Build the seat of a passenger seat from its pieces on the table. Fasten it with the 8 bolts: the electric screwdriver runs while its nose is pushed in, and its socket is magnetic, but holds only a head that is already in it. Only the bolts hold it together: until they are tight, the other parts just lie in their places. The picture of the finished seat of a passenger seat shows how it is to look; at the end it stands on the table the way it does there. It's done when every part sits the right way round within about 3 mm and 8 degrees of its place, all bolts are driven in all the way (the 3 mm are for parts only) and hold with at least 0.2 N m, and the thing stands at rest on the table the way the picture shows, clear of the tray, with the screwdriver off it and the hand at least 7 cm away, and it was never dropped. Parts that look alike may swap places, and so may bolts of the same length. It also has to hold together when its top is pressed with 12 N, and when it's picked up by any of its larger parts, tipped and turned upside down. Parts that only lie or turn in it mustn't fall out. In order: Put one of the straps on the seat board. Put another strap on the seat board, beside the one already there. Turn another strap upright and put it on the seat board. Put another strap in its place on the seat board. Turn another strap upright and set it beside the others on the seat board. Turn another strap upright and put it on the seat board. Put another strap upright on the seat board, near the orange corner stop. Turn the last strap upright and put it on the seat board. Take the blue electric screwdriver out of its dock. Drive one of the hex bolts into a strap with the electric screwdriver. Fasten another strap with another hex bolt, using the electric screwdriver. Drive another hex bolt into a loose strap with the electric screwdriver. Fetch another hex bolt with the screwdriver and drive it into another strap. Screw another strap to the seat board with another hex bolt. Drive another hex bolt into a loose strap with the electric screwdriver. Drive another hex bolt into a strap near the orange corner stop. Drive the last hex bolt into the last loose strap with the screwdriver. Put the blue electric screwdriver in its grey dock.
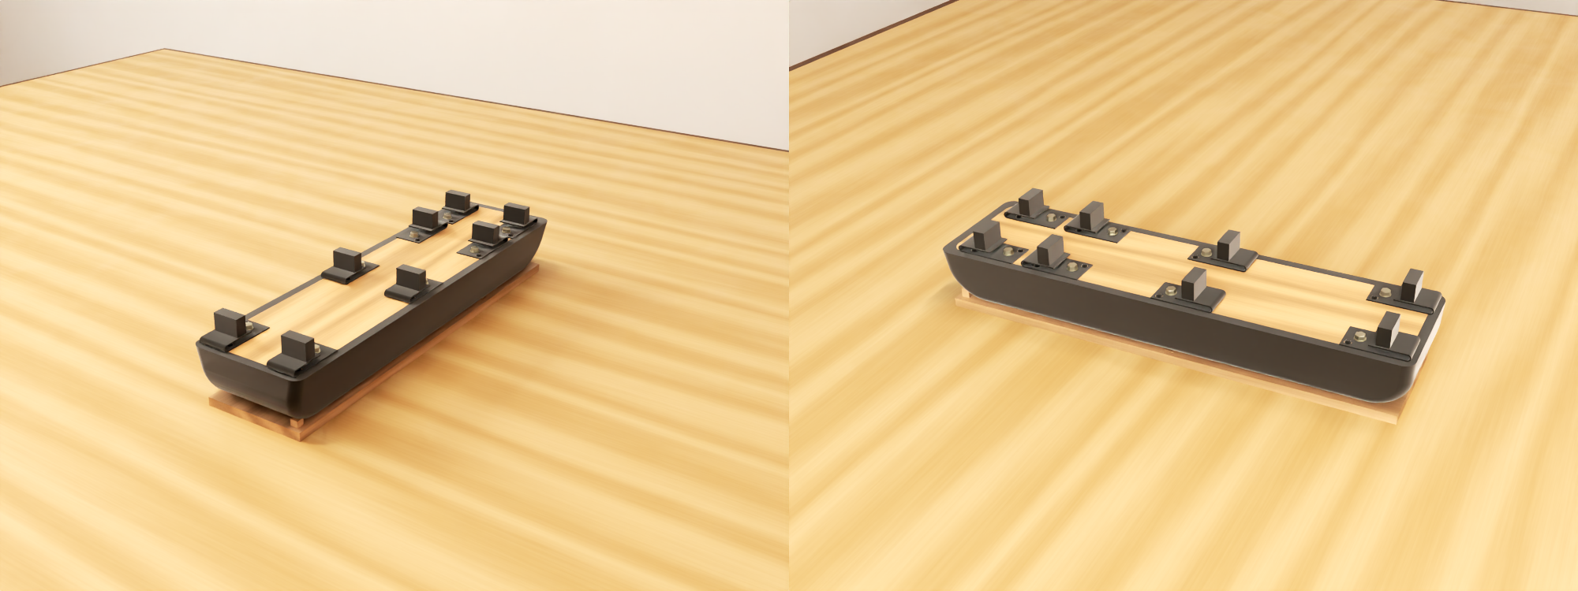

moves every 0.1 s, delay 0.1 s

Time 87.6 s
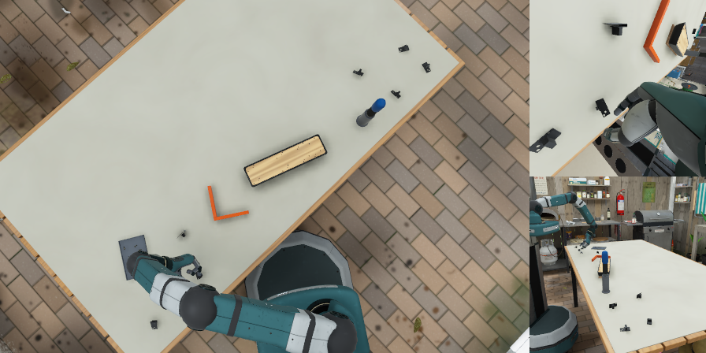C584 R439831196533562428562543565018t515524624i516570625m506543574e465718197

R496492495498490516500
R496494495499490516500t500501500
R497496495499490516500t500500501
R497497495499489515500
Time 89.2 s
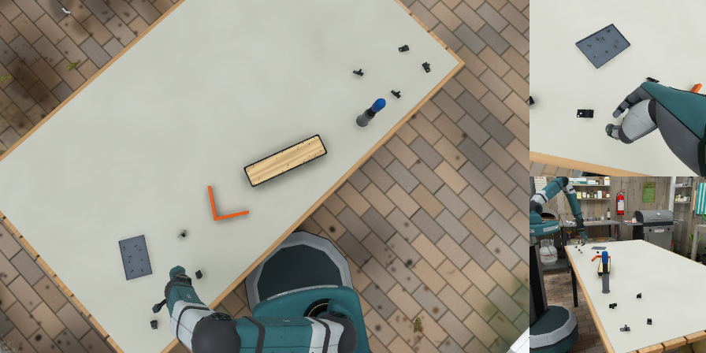C584 R432827189511584447460552575007t516531623i516564624m506543572e478688189

R497507494506488514500
R498508495506489514500
R498509495506489513500
R497508495507489514500
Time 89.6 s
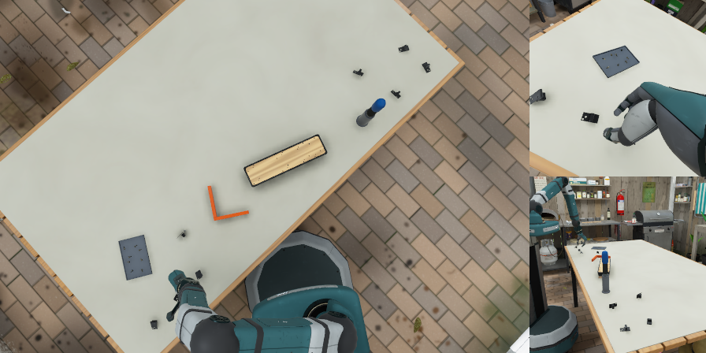C584 R430830187501590456438535570017t515524624i515569626m506543574e476690187

R497508494507489514500
R497508494507490513500
R498508495507491512500
R498507496506493511500
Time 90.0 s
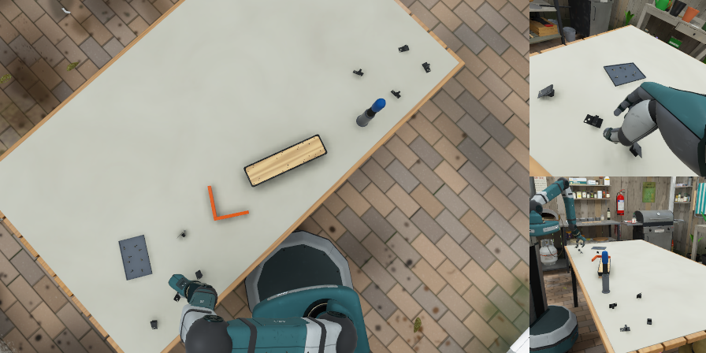C584 R428834185490593465422514561017t515524624i515569626m506543574e473695186

R499505497504495508500
R500503498503497505500
R500502499
R500501499
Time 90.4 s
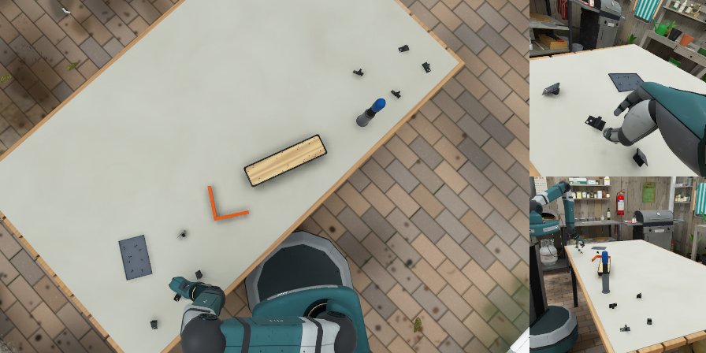C584 R427836184481594471416500555017t515524624i515569626m506543574e470700186

hold
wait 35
R499501499
R498503497500499500500
R496506494
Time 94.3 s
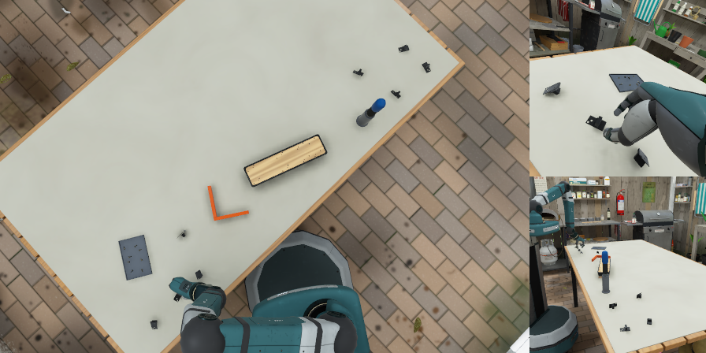C584 R427836184481594471416500555017t515524624i515569626m506543574e469701185

R494509491500498500500
R493510491500498501500
R494509492
R496507494499499500500
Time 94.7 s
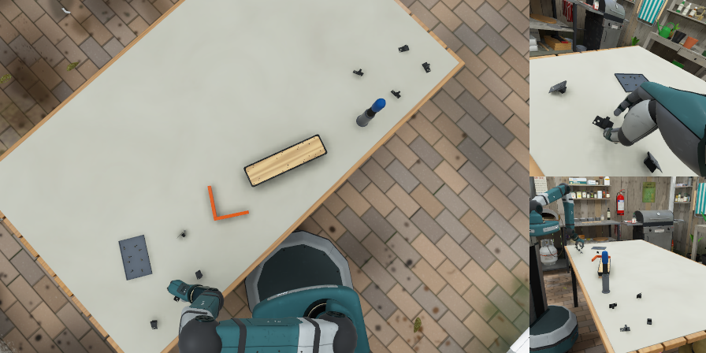C584 R425840181481594470415500552017t515524624i515569626m506543574e467704183

R498505496
R499503498
hold
hold
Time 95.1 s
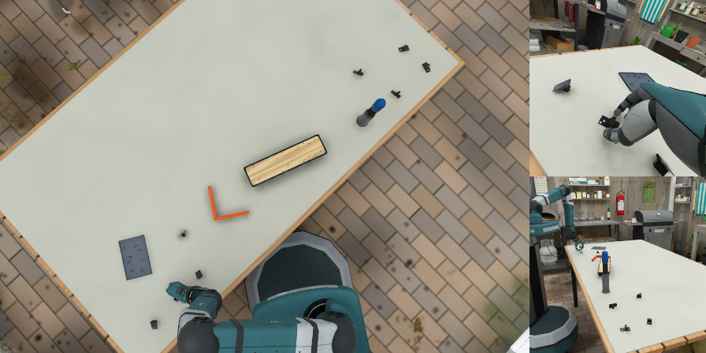C584 R423842179482593469414500552017t515524624i515569626m506543574e466707182

Rt500505500i500494500
hold
Rt500505500i500494500
Rt500504500i501494500
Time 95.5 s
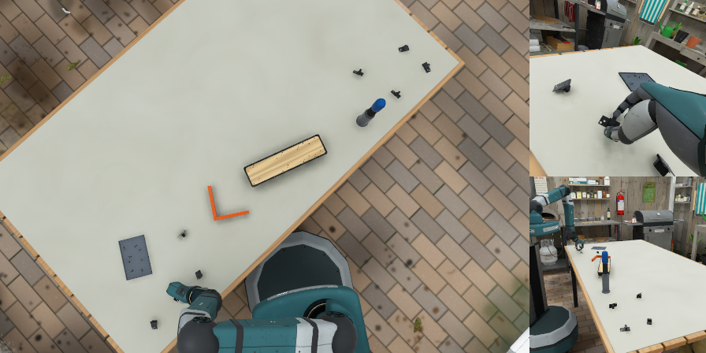C584 R423842179481593469414500552011t515528624i515565626m506543574e466707182

Rt500504500i501494500
Ri501494500
Rt499500500i500498499
Rt500504499i500494498m500500499
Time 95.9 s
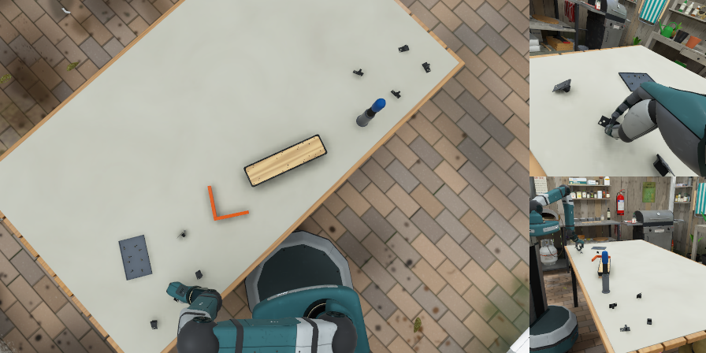C584 R423842179481593469414500552006t515530625i516560626m506543574e466707182

Rt501509498i501491497m500500497
Rt501511497i501490497
Rm500500497
Rt501512497i502490497m500500497
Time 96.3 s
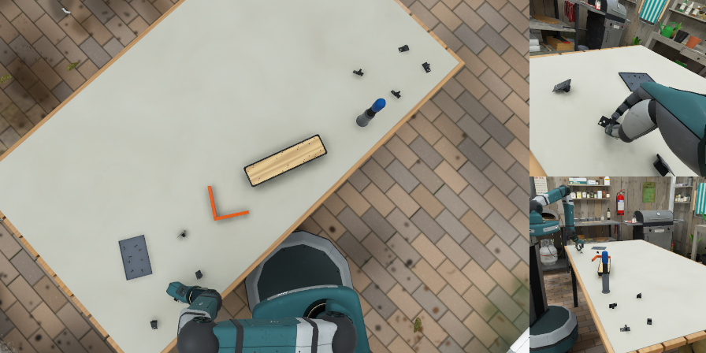C584 R423842179481593469414500552005t515531624i516559625m506543571e466707182

Rm500500497
Rt501511497m500500497
Ri501489496m500500497
Rm500500497
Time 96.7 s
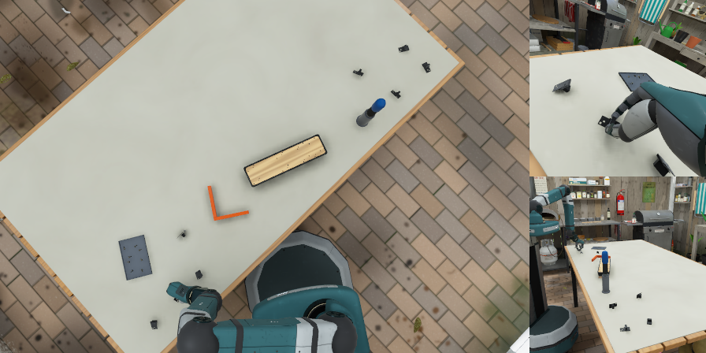C584 R423842179481593469414500552005t515531624i516559626m506544568e466707182

Rm500500497
Rm500500497
hold
Rm500501498
hold
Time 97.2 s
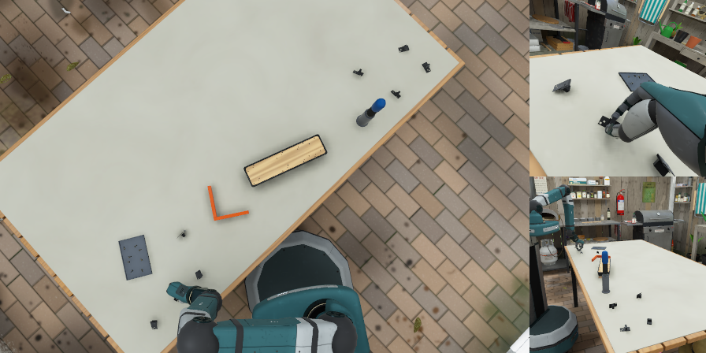C584 R423842179481593469414500552005t515531624i516559625m506544564e466707182

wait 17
Ri502490497
hold
hold
hold
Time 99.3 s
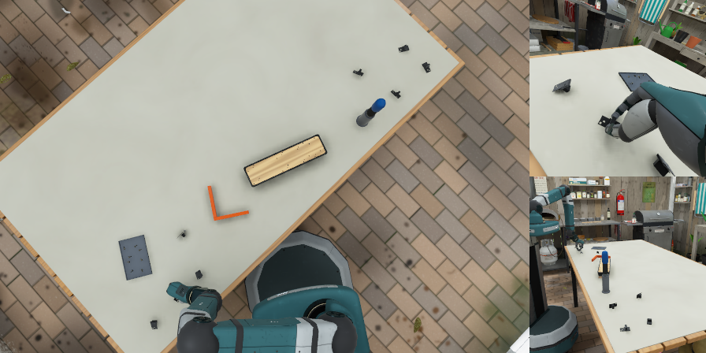C584 R423842179481593469414500552005t515531624i516559626m506545563e466707182

R501499500
R501498500
R501494499
R502490496500499500500
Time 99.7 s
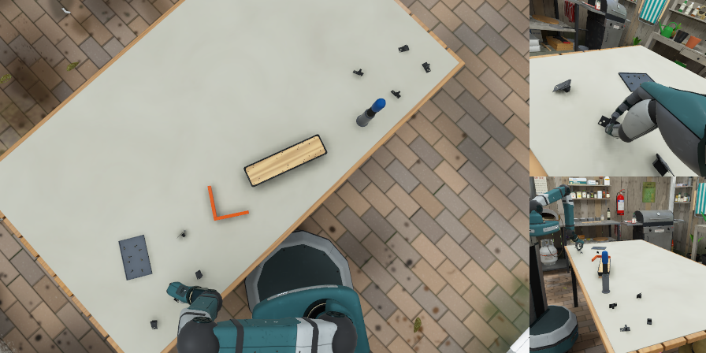C584 R424842179481593469414500552005t515531624i516559626m506545563e466706182

R506484490500497500500
R510478483500496500500
R513474476500495500500
R515475470499493500500
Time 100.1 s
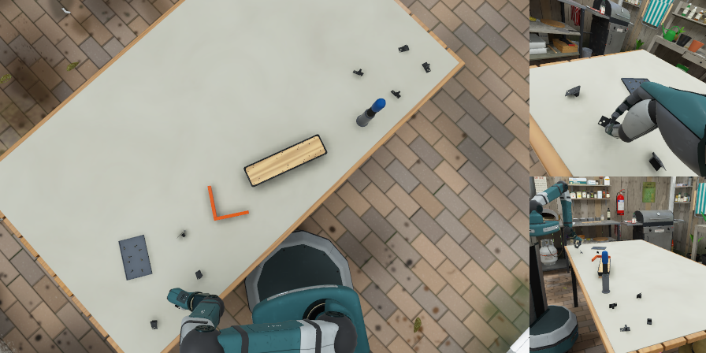C584 R427834173483593468412500548005t515531624i516559626m506545563e469700180

R516478469499493500500
R515482471499494499500
R511488477499495499500
R507494484500496500500
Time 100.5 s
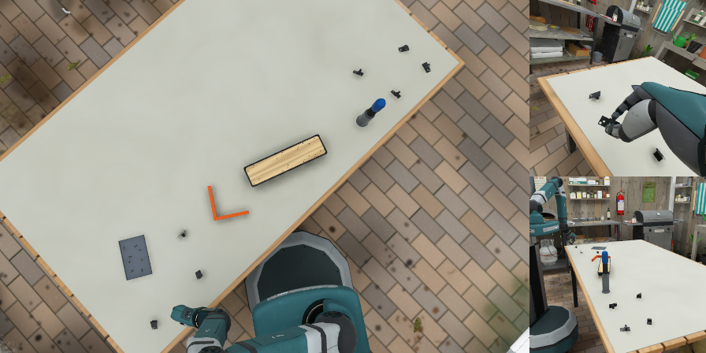C584 R433825162486593466408501539005t515531624i516559626m506545563e475690172

R504497491500498500500
hold
Rt502511497
hold
